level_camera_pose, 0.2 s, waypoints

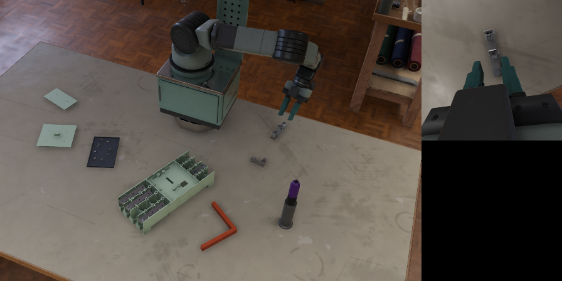R 340 1275 1389, -34 83 -44, -79 0 62, 32. Camera 1347, 3 72 70, 100 -4 0
R585819597466583456421500562032

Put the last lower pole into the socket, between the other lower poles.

R585823600467583454419500559032
